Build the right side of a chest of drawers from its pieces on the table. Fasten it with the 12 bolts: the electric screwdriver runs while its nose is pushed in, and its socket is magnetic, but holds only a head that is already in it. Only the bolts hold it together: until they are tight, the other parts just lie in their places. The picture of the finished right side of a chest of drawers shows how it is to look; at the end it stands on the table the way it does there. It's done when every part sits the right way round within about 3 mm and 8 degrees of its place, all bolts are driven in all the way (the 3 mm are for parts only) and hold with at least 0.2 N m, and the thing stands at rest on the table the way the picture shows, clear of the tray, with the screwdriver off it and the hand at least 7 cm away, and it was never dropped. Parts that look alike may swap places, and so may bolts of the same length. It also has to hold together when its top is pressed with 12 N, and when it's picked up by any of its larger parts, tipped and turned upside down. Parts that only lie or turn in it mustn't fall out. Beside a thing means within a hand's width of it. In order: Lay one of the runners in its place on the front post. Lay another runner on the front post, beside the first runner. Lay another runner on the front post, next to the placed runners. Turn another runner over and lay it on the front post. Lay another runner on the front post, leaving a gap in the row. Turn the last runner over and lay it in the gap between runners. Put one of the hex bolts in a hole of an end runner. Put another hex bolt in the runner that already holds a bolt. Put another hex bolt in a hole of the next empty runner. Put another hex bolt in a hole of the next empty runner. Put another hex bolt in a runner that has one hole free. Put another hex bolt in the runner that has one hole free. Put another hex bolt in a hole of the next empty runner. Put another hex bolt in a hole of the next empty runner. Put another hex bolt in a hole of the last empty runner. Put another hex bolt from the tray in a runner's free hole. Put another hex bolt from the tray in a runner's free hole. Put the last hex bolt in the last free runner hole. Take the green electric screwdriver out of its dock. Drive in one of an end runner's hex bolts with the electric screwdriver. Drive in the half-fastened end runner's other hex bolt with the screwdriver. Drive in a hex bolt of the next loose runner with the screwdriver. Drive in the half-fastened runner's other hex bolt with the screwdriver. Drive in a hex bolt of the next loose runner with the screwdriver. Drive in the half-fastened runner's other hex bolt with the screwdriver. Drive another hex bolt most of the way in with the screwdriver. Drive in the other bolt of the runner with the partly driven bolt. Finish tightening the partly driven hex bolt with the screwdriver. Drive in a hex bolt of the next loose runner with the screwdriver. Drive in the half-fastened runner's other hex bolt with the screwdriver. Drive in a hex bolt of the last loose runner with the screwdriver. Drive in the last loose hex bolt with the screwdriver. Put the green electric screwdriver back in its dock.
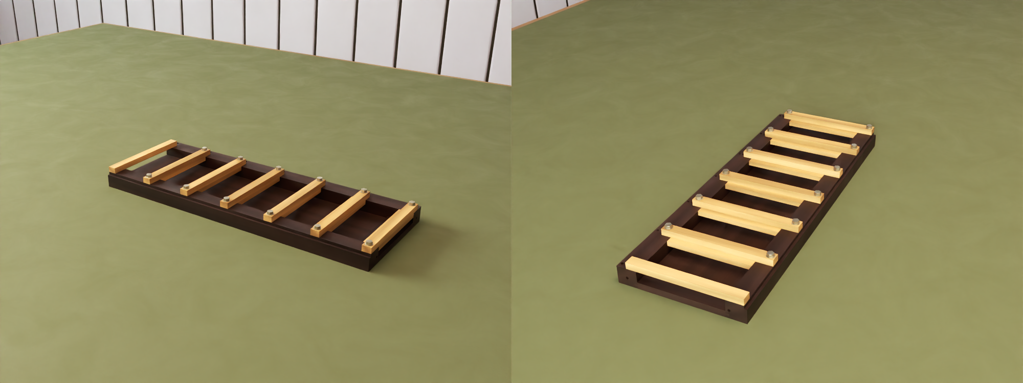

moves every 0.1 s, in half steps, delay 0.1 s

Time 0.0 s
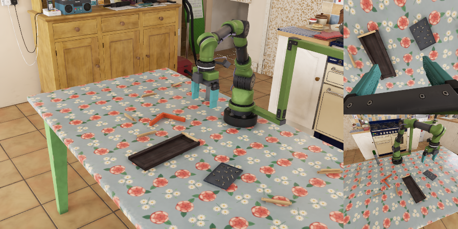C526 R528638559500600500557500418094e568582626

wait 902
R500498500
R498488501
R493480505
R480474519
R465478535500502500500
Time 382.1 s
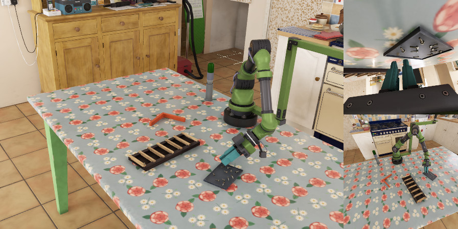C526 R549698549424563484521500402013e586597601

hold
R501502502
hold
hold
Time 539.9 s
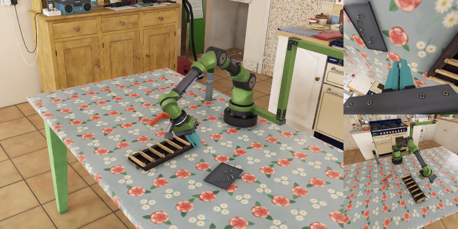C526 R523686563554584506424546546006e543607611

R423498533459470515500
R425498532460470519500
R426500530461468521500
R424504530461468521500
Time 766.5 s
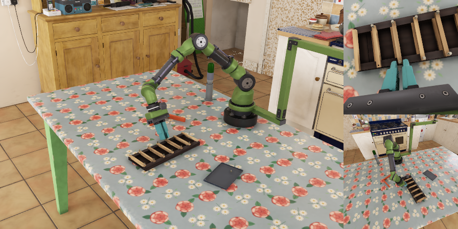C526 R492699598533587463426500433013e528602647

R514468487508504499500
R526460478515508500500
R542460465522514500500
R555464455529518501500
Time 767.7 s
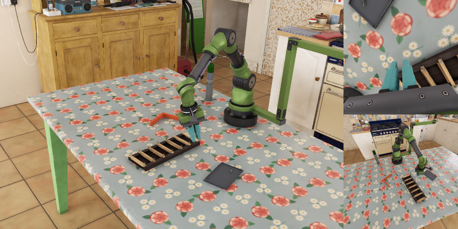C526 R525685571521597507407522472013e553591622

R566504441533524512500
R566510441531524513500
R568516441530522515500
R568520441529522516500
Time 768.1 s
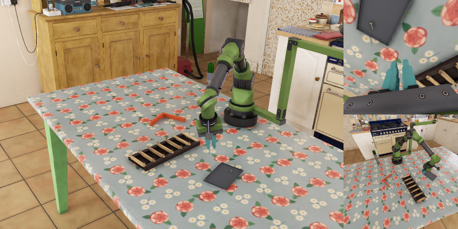C526 R540687558515595528402517495013e561597607

R567528443529520516500
R560534448526518515500
R548538460521514513500
R532536473513510510500
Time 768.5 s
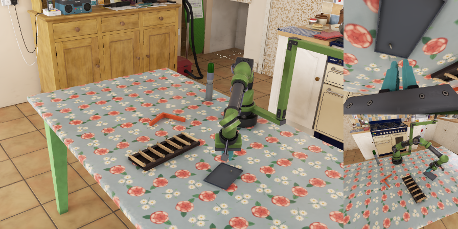C526 R554693547509589545401504511013e570613592

R517530484506504504500
R507522491503502501500
R502516495
R502510499
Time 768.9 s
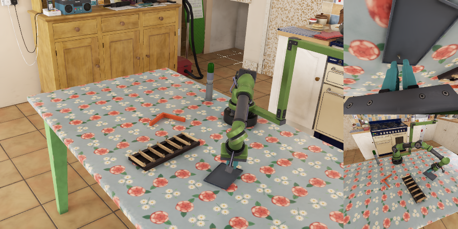C526 R557699543507587550401500515013e572624586

R500504500500500500500
hold
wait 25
R500502500
R502510499500502500500
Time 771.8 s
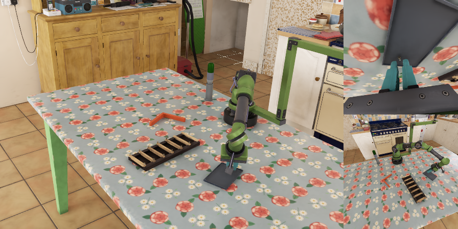C526 R557700543507587550401500515013e572625586

R502516499500504500500
R500514500
R500510500
hold
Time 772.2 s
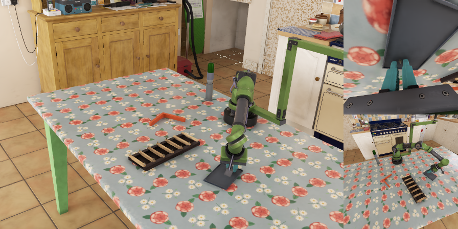C526 R557702543508587549401500516013e572626585

hold
R500500500500500500487
hold
hold
hold
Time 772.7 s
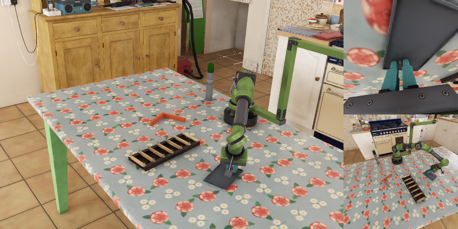C526 R557702543508586550401500516011e572626585

hold
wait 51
R498492501
R495480504
R488464514498494501500
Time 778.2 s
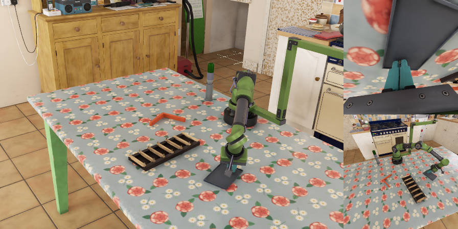C526 R557701543508587549401500516006e572626585

R476452525498486501500
R459452546498478501500e492430536
R443460566500470500500
R436478575500464500500
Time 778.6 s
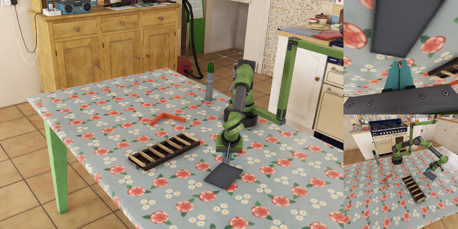C526 R550692551502587549400500504006e572615590

R433496577500462500500
R433516577503462501500
R437532571504464500500
R453542553503474501500
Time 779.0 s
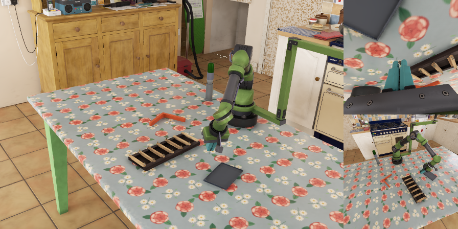C526 R538692565490587548402500479006e569602600

R470544532503484501500
R487536514501492502500
R494528507500496500500
R499518503
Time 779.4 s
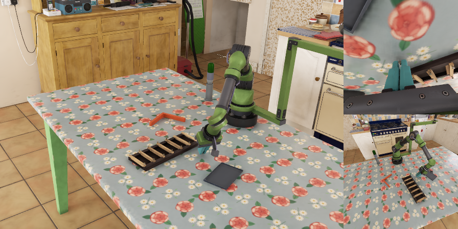C526 R530701573482586547406500466006e567602600

R500510500500500500515
R502504499500500500507
hold
R500500500
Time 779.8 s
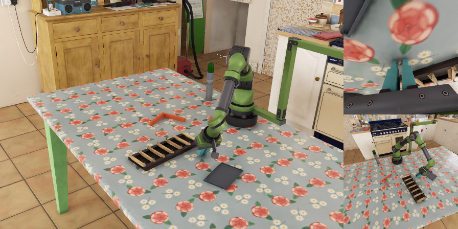C526 R530703574482586547406500465019e567603600

hold
hold
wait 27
R500498500505500502500
R500496500513500505500
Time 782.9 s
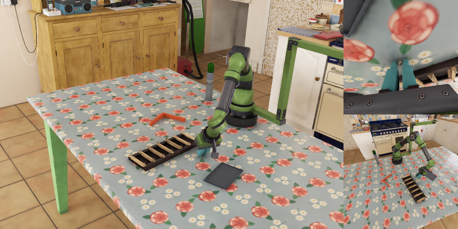C526 R530703574482586548406500465013e566603600

R500496500525498509500
R500496500539496514500
R502498499537496515500
R502502499529496512487
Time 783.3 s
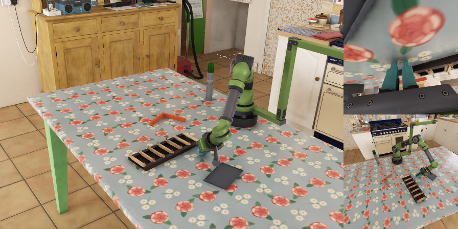C526 R530702574475572564407500463013e570611593

R500502500516498506500
hold
R500500500503500501500
hold
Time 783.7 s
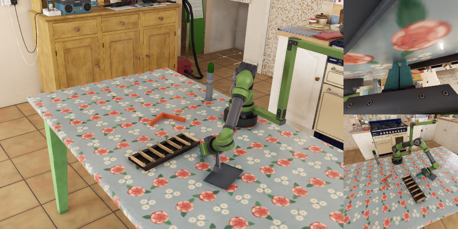C526 R530702573471565571407500462006e573618589

R500500500500500500500
hold
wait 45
R500496500
R498488501497500499500
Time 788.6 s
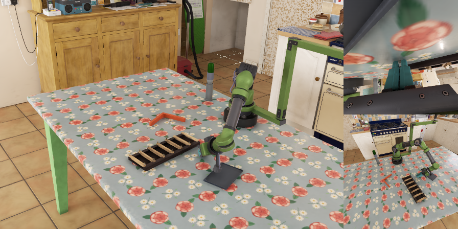C526 R530702573471564571407500462006e573618589

R492476506492500497500e487468521
R487466514483500492500
R478460525475500487500
R472462536464498483500
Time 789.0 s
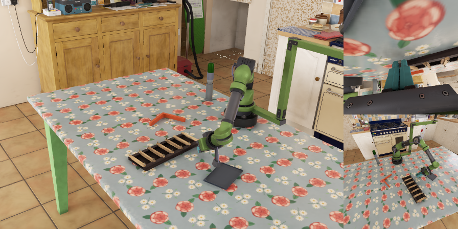C526 R529698575473569567407500462006e571611593

R466468543456498479500
R464474544454498478500
R462478544453498477500
R462484544453498477500
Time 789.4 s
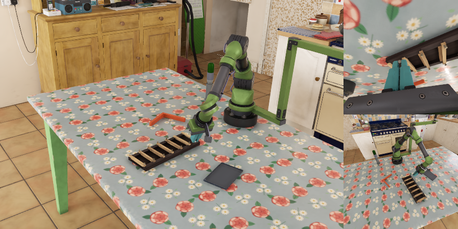C526 R522691583484589542408502460006e564593611

R462490544451498477500
R461492545451498477500
R459496546449498478500
R461500545450498480500
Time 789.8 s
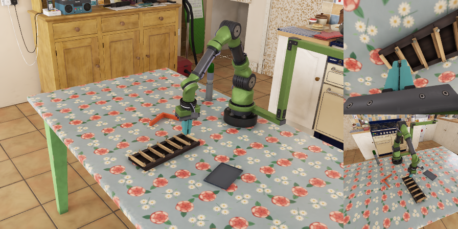C526 R513688593501600508409504458006e558584631

R464508544452498479500
R465516541452496479500
R469522535456498484500
R477526527467498488500
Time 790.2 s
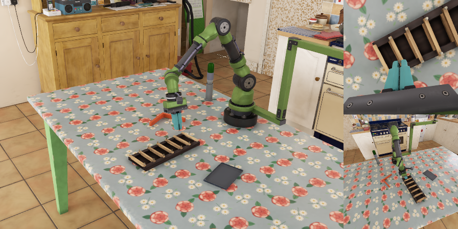C526 R505690602517595472411502455006e548585645

R486526517477498492500
R491524510488500497500
R496520506495500498500
R498514505
